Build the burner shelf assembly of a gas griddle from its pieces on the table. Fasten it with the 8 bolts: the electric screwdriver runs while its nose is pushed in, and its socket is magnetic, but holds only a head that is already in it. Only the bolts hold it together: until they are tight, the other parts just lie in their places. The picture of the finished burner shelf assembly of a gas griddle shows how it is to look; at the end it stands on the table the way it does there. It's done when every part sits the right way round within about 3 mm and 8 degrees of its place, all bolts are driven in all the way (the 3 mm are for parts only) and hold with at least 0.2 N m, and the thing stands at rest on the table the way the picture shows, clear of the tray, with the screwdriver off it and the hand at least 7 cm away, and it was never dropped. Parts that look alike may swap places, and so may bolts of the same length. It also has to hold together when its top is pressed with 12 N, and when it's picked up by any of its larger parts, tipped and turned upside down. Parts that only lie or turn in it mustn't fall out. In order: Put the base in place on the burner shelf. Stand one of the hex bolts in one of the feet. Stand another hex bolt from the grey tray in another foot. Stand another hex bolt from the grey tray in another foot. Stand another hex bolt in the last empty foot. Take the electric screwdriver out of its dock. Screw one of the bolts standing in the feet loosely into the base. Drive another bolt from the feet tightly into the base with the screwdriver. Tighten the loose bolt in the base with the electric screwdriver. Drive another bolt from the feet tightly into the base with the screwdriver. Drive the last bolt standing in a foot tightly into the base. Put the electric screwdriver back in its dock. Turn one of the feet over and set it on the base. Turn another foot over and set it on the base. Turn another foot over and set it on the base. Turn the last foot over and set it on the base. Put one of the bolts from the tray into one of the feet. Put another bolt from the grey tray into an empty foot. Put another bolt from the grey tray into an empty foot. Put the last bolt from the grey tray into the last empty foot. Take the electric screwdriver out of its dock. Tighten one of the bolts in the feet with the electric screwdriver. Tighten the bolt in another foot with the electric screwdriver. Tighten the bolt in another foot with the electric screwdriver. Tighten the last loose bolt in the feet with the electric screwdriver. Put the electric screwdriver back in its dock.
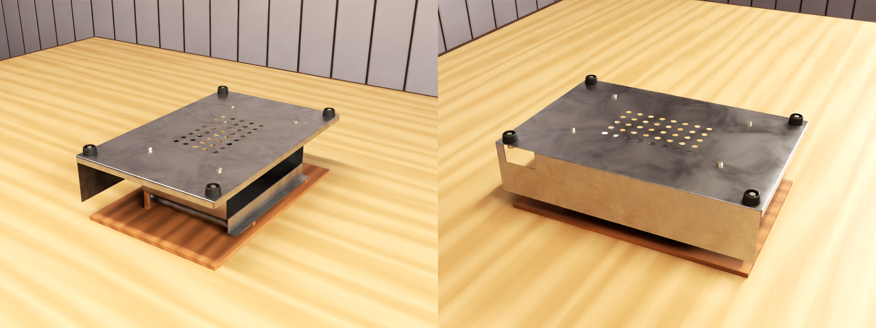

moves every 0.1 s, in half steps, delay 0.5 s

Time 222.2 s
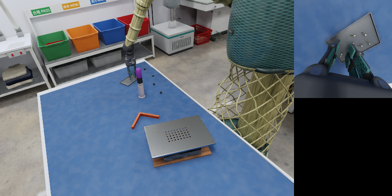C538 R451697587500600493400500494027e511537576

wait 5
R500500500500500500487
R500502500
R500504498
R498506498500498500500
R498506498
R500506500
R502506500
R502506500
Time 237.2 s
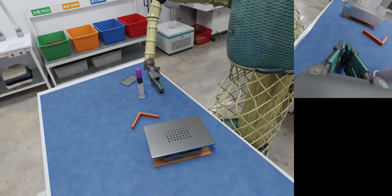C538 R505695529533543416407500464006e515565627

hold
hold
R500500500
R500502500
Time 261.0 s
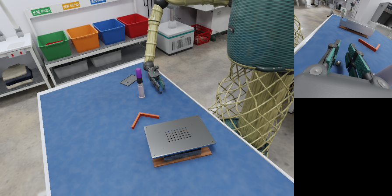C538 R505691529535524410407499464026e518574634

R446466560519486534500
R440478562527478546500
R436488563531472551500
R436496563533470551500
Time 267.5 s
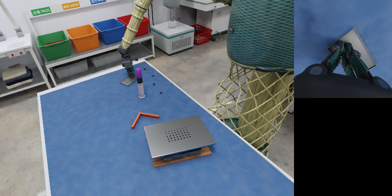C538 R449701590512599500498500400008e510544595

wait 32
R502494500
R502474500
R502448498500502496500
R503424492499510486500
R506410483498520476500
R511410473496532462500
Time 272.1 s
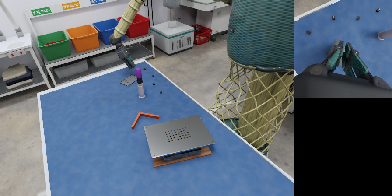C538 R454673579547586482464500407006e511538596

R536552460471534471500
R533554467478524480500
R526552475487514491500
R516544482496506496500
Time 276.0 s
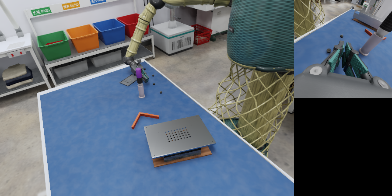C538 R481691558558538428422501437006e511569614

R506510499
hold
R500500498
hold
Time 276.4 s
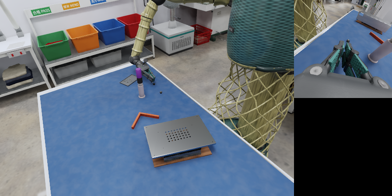C538 R492692558558538428422501437006e512564618

hold
hold
hold
R500502500
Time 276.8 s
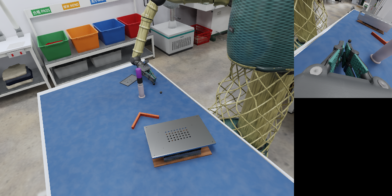C538 R493693558558538428422501437006e512565619

R500504500
R502506498
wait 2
R500500500
R500502500
hold
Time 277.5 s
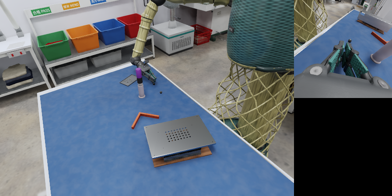C538 R493694558558538428422501437006e512565619

hold
R500502498
hold
R502502498
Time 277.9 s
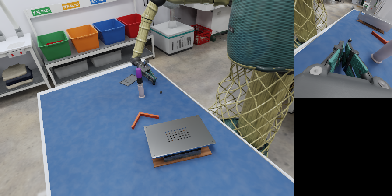C538 R493694558558538428422501437006e512566618

R504500498
R502500498
R500500498
R502500498
hold
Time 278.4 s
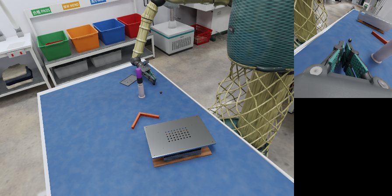C538 R493695558559538428422501437006e512566618

R500502500
hold
hold
R500500500
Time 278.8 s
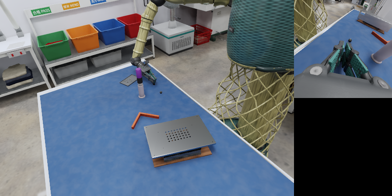C538 R493695558558538428422501437006e512566618

hold
R500502500
hold
R500502500
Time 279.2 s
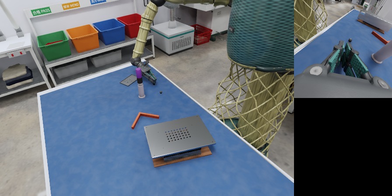C538 R493695558558538428422501437006e512566618

hold
hold
hold
hold
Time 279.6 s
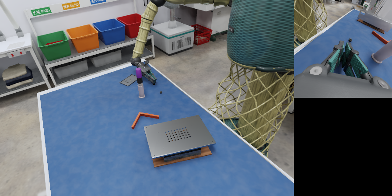C538 R493695558558538428422501437006e512567618

Re503504514
hold
R500502500498500500500
R500500500496500498500
R498500500493500495500
R498500502491500493500
R498500504489500493500
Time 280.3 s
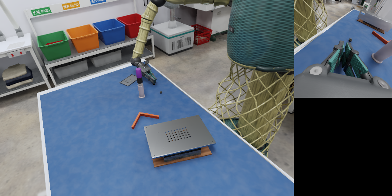C538 R493695558559538428422501437006e512567619

R498500504489500493500
R498502502489500493500
R498502502491500493500
hold
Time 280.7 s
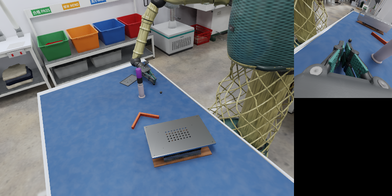C538 R493695558559535427422501437006e513570620

R500502500498500498500
hold
hold
hold
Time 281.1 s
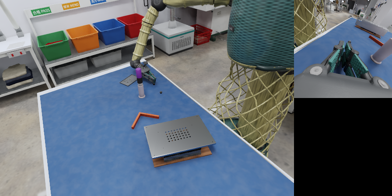C538 R492695559561526425423500437006e513576621

hold
R502502498500500500518
hold
hold
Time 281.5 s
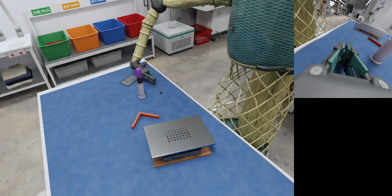C538 R492695559562522425423500437006e513578621

hold
hold
hold
R500498500
R500498500
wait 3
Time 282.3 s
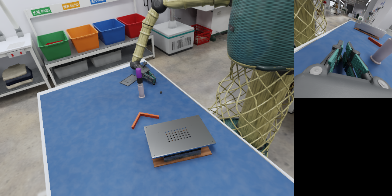C538 R492696559562522425423500437023e513579621

hold
hold
hold
hold
hold
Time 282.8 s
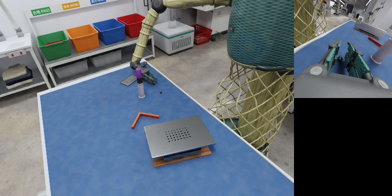C538 R492696559562522425423500437024e513579621

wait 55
R502492496
R507482491502500500476
R507482491
hold
hold
hold
hold
hold
hold
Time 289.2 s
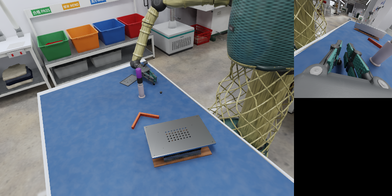C538 R493693558562523425423500437004e513575622

hold
hold
hold
hold
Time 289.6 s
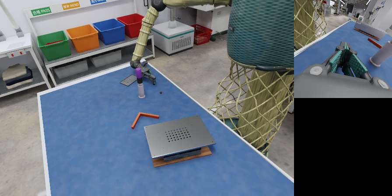C538 R493693558562522425423500437000e513575622

R500502500
R500504500
R500506500
R502506500
R500504500
R498502500
R502500498
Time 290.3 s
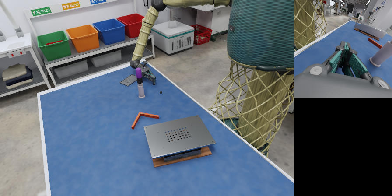C538 R493693558562522425423500437000e513575622

hold
R500500500
hold
hold
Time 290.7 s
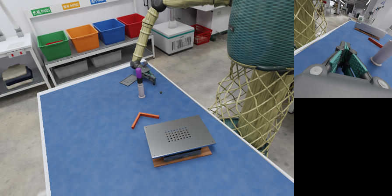C538 R493694558562522425423500437000e513577621

hold
hold
hold
R500496498
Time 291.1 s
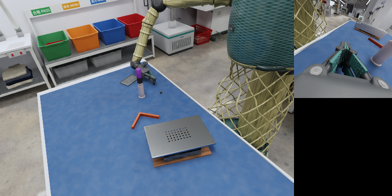C538 R493694558562522425423500437000e513577621

R500490498498502502520
R500486500
R500484500
R500488498
hold
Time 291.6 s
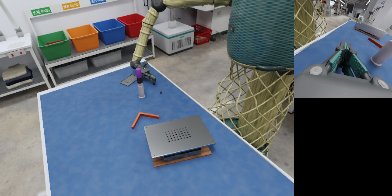C538 R493694558562522425423500437000e513577621

hold
hold
hold
hold
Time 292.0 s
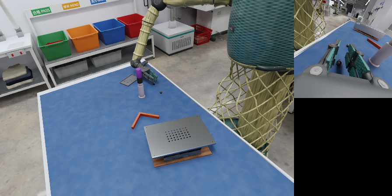C538 R493692558561522424422499437026e513574623

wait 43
R502500500
R504506500
R504512500500500500474
R504508500
R502502500
hold
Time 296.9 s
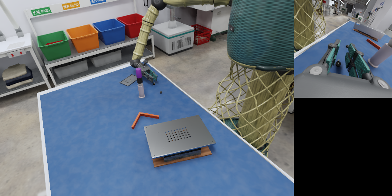C538 R493691558561522424422499437026e513574623

hold
hold
hold
hold
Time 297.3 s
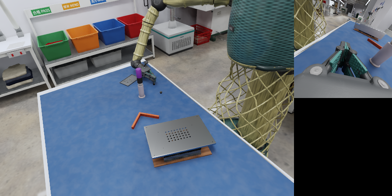C538 R494693558561522424422499437000e514575623

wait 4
R500502500
R500504500
hold
R500504498
hold
R502504500
hold
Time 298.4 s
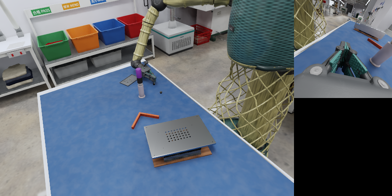C538 R494693558561522424422499437000e514575623

R502504500
R500500500
hold
hold
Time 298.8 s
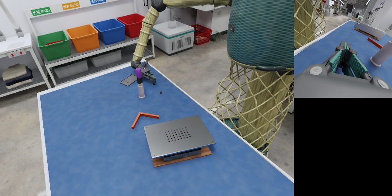C538 R494694558561522424422499437000e513576622

hold
hold
hold
hold
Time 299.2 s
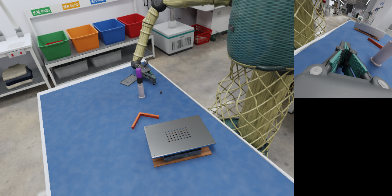C538 R494694558561522424422499437000e514576622

hold
R500500498
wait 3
R498498500
R498500500
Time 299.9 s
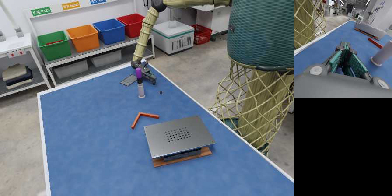C538 R494694558561522424422499437000e514576622

R498500500
R498500500
R496500500
hold
